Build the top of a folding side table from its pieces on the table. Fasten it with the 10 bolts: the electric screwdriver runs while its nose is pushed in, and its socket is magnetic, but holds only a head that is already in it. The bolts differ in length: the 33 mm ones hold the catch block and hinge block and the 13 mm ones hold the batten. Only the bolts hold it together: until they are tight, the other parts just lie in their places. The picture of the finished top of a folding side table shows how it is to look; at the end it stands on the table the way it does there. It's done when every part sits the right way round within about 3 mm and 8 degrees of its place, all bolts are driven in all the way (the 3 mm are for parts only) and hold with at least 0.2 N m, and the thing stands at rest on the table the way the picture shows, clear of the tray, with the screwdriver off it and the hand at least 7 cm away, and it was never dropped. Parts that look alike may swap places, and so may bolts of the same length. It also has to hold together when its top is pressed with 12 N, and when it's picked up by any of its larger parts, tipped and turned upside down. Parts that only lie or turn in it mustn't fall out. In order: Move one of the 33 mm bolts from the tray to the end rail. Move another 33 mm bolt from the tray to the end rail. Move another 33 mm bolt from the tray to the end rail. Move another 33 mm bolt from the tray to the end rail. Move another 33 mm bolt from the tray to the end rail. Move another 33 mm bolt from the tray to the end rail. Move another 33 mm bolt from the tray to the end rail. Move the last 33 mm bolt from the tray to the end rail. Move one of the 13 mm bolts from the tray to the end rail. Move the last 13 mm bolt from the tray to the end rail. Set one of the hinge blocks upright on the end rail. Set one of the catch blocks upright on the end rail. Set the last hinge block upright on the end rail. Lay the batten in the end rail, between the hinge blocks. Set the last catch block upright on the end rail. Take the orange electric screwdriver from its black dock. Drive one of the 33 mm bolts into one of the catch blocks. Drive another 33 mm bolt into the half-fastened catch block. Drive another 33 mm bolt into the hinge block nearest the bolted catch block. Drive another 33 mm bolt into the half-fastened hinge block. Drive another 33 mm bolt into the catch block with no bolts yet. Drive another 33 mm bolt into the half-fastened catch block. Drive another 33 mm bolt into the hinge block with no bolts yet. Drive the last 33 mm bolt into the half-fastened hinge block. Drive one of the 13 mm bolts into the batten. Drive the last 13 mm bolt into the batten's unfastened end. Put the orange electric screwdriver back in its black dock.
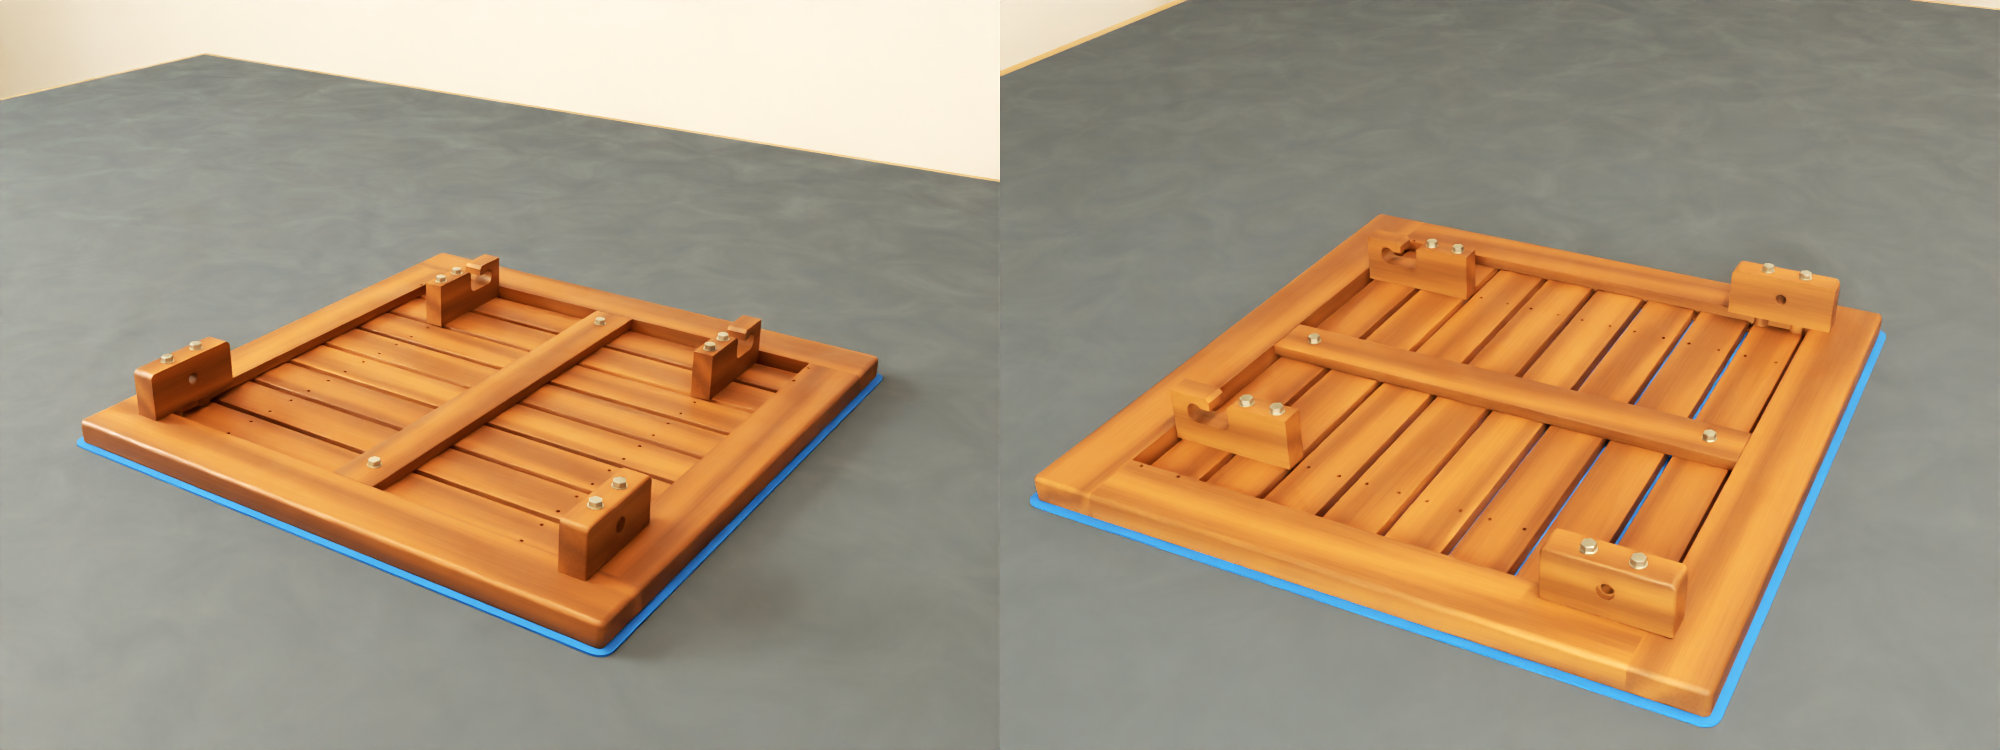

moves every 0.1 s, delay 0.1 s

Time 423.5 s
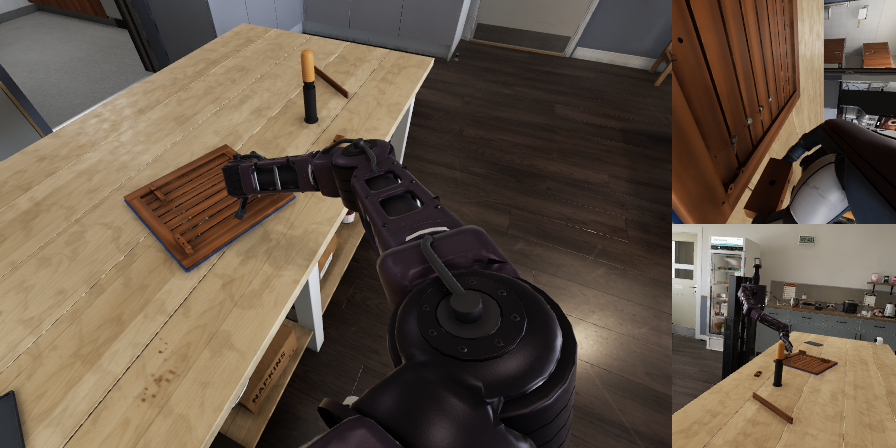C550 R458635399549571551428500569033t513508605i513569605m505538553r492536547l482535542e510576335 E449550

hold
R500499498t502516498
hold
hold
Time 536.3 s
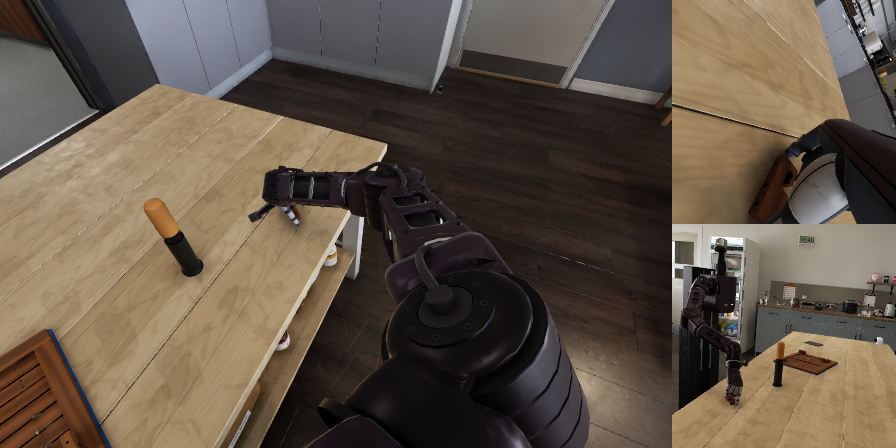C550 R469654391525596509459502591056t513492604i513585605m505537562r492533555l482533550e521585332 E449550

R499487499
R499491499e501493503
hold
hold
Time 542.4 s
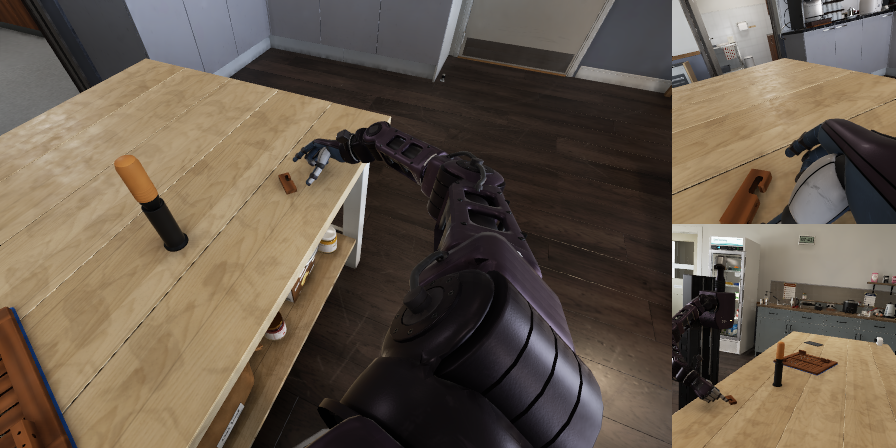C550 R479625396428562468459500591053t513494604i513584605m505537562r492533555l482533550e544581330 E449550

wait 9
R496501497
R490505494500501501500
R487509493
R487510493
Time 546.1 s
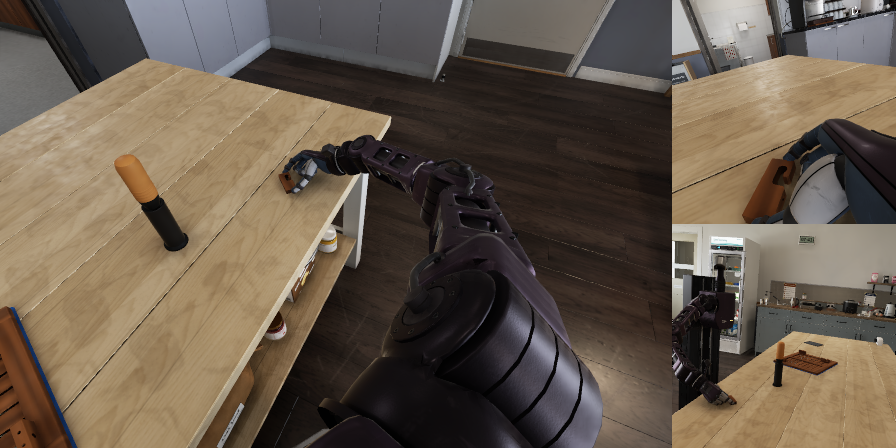C550 R472630393428562469460499592038t513505605i512575605m505537556r492533551l483533546e542583329 E449550

Rm500500498r500501498
R499500498m501501498l500501499
R499497498
R499495499r499501499l500501499
R500494499
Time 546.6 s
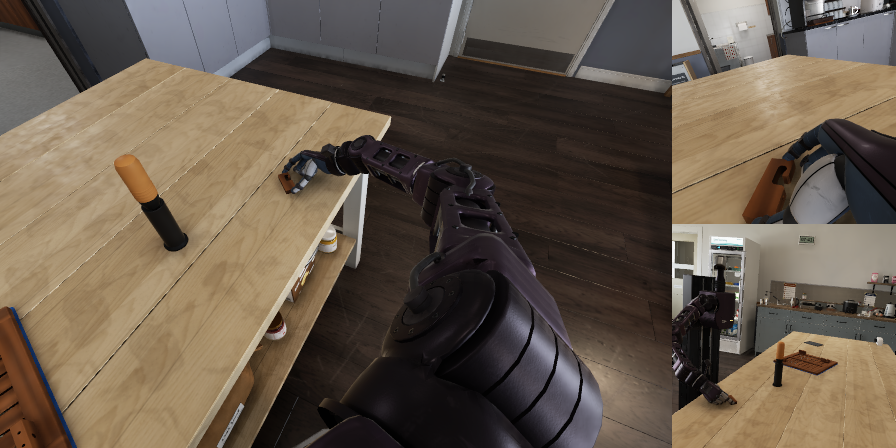C550 R472630393428562469460500592038t513506605i513575605m506537553r492534548l483534544e542583329 E449550

R500492499
R500488499r500501499l500501499
R500483499
R500476499t501514499r500501499
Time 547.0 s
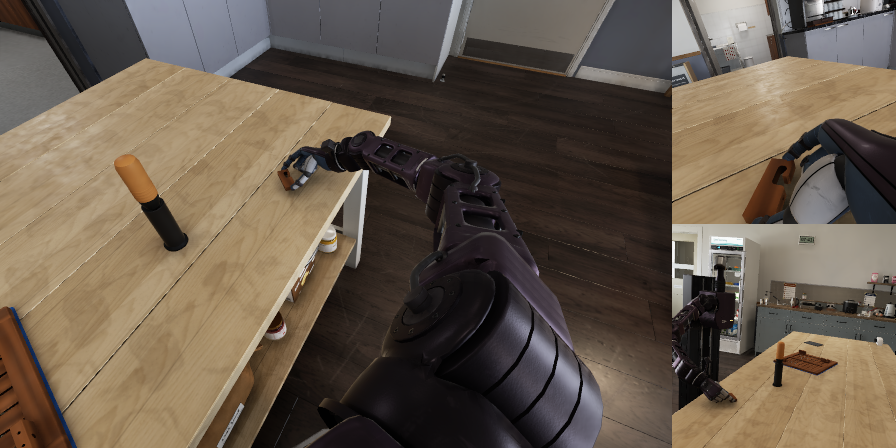C550 R472627393428561469460500592038t513506605i513575605m506538553r491535547l482535543e544581330 E449550

R500468500
R500460500
R500455499
R500452498
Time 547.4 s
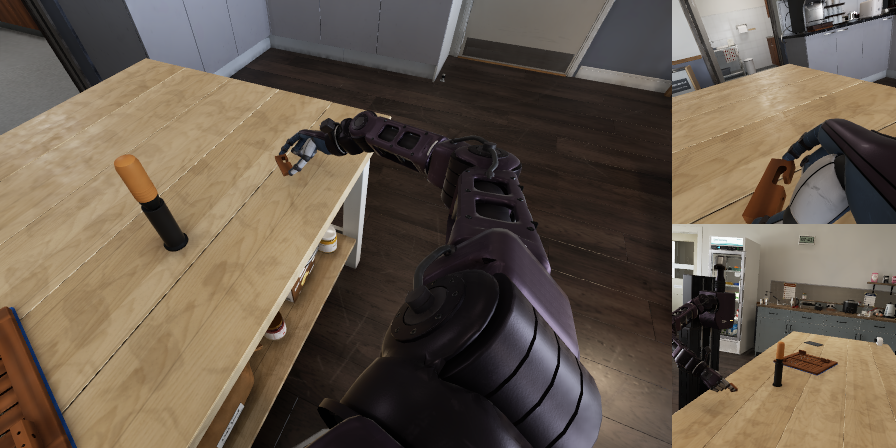C550 R472614393427561469460500592038t513505605i513575606m506538553r492536547l482535542e549573331 E449550

R499451499
R499450499
R499451499
R500451499
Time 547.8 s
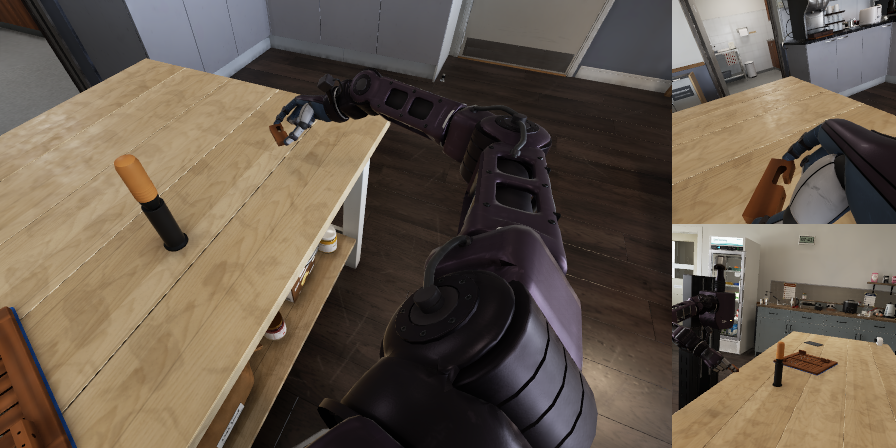C550 R472594393428562469460500592038t513505605i513575606m506538553r492536547l482535542e553564332 E449550

R500453499
R499459499
R499466499
R499474499
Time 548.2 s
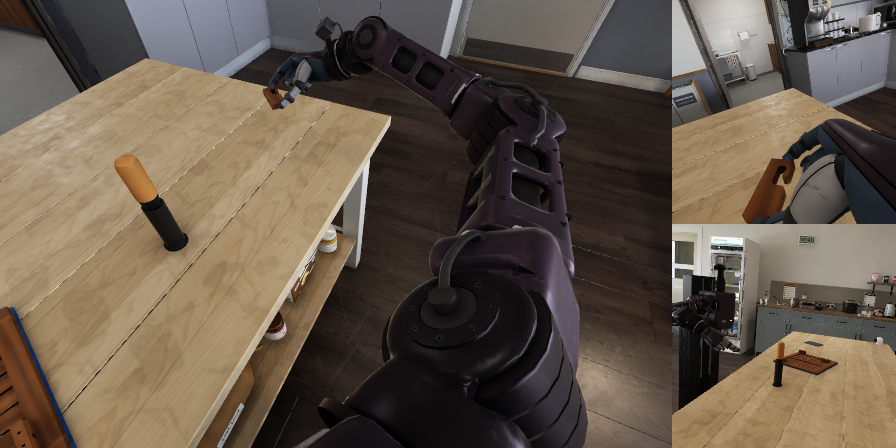C550 R472572393428562469460500592038t513505605i513575606m506538553r492536547l482535542e553558333 E449550

R500482499
hold
hold
R499499499
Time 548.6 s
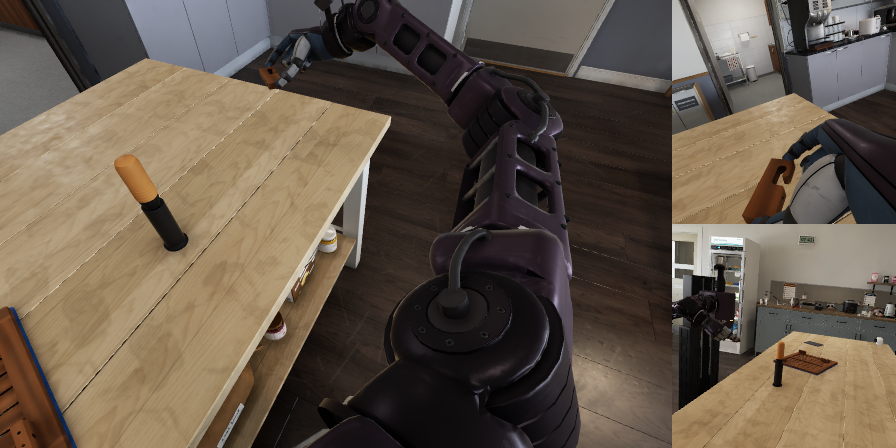C550 R472566393427561469460500592038t513505605i513575606m506538553r492536547l482535542e552557333 E449550

hold
Rt502514499
hold
hold
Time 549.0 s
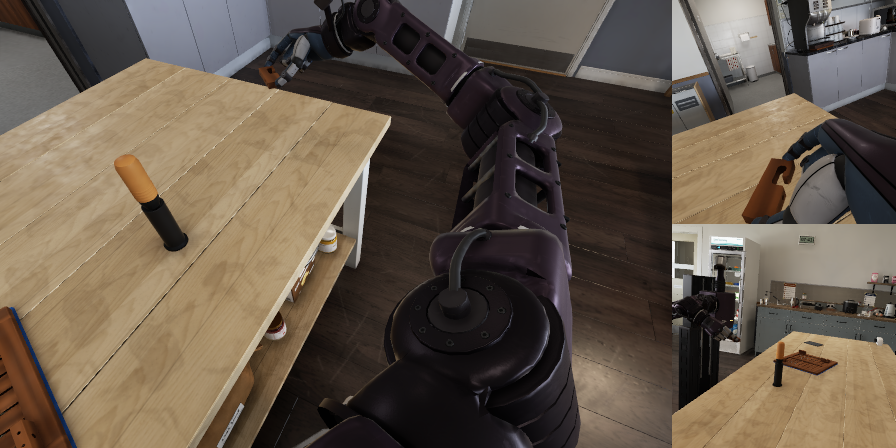C550 R472566393427561469460500592038t513505604i513575606m506538553r492536547l482535542e552557333 E449550

Rt500514500
hold
hold
hold
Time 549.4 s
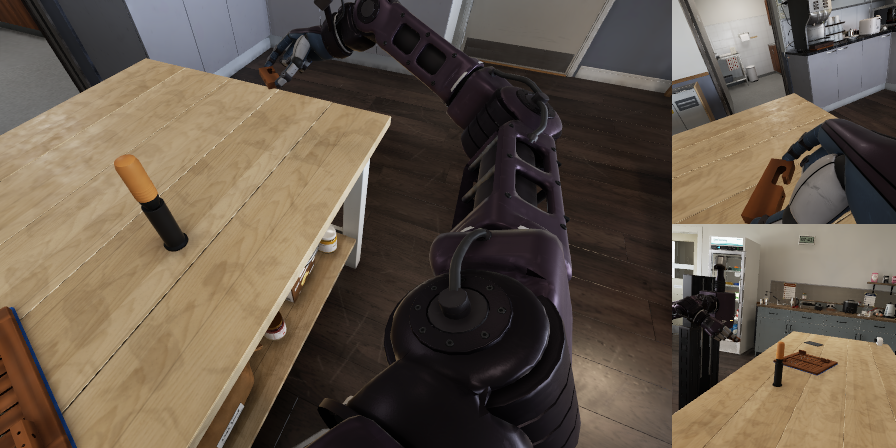C550 R472566393427561469460500592038t513505605i513574606m506538553r492536547l482535542e552557333 E449550

hold
B500503502
B498512509
B495527520
B491541530
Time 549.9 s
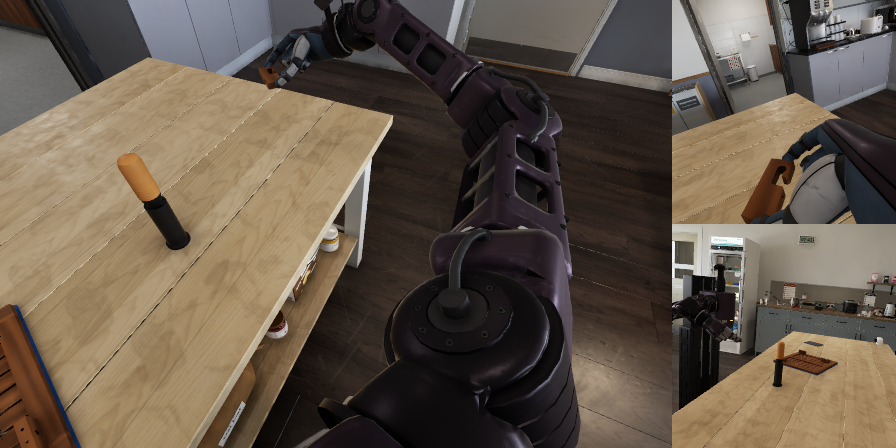C551 R472567393427561469460500592038t513505605i513574606m506538553r492536547l482535542e551557332 E449550

R497497494 B489551536
B489554538
B490549536
B492541530
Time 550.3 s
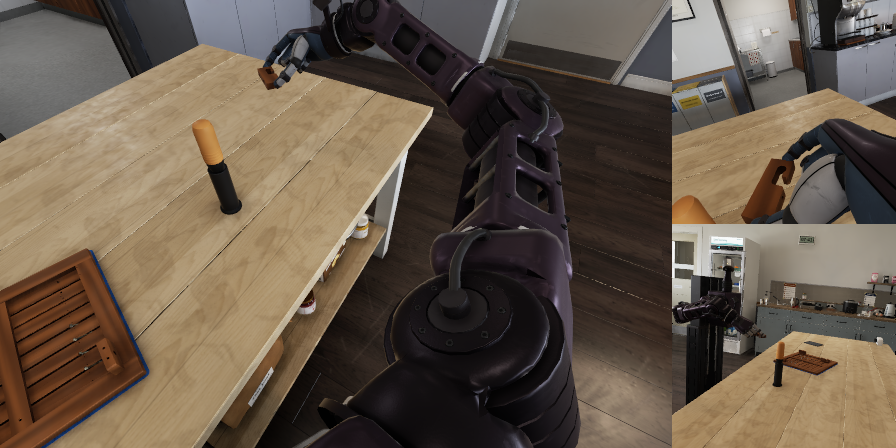C550 R472566393428562469460499592038t513505605i513574606m506538553r492536547l482535542e552557333 E449550

B495527520
B498513510
B500510508
B500521516
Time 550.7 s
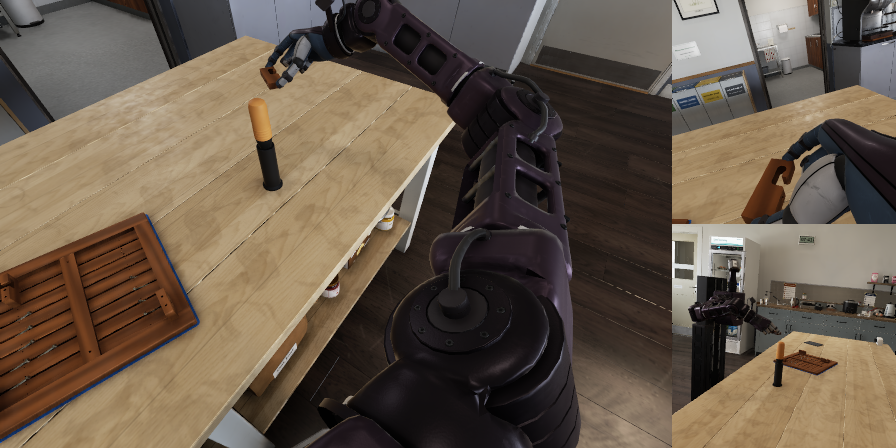C550 R472566394428562469460500592038t513505605i513574606m506538553r492536547l482535542e553557334 E449550

B499537527
B499549535
B499555538
B498554538
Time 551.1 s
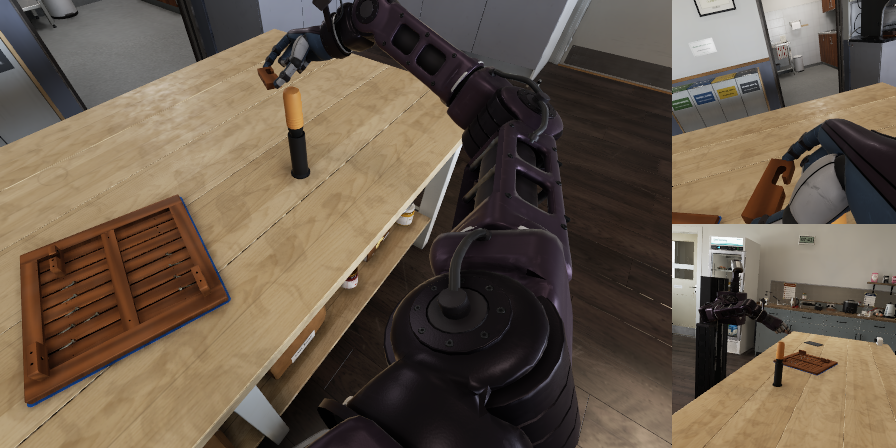C550 R471566392427561469460500592038t513505605i513574606m506538553r492536547l482535542e552557332 E449550

B499545533
B499532524
B500516512
Rt500515499 B501509507
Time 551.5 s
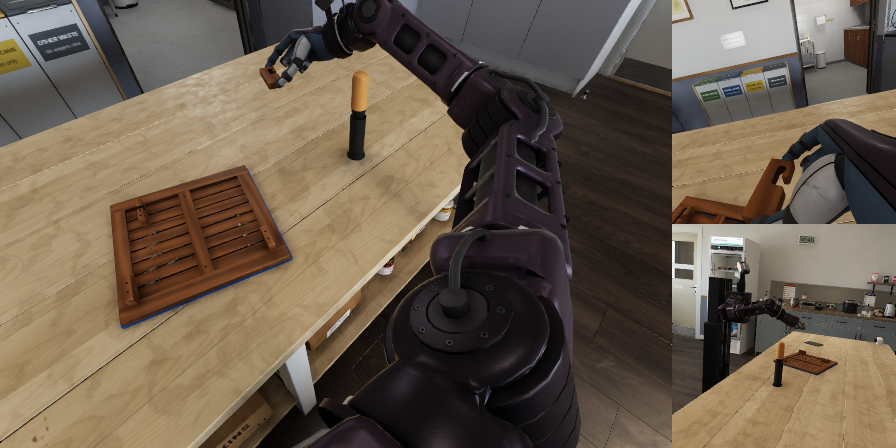C550 R472566394428562469460500592038t513505605i513574606m506538553r492536547l482535542e553557334 E449550

B503517513
B505533524
B507546533
B508553537
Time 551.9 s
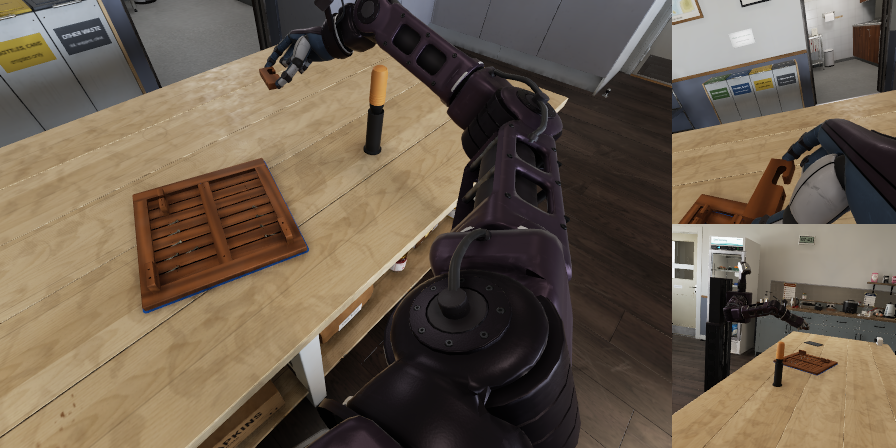C551 R471567392427561469460500592038t513505605i513574606m506538553r492536547l482535542e550557331 E449550

B508553538
B507547534
B506536527
Rt501514499 B504521515
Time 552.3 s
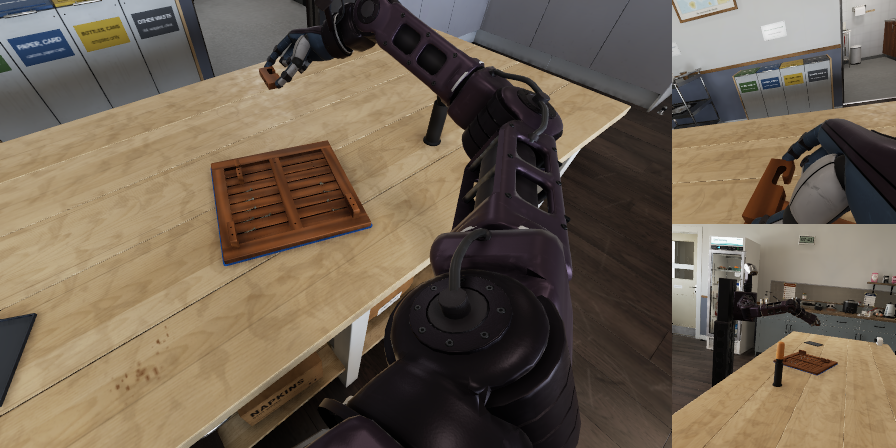C550 R472566393428562469460500592038t513505605i513574606m506538553r492536547l482535542e553557333 E449550

hold
hold
hold
hold
